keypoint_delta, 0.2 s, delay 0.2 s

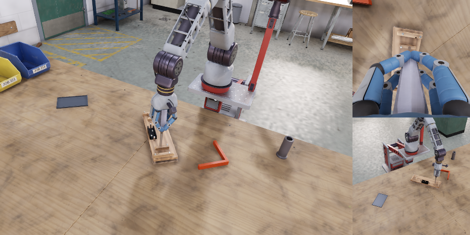R 0 610 767, -3 100 0, -90 -3 -43, 0, tips 20 -6 143, 18 5 145, -18 2 145, -18 -8 146. Base. Camera 764, 5 59 80, 100 -9 0

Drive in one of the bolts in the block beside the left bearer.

R500504500500500500500500500t499519488i500465473m500464472r500539473 B500500500
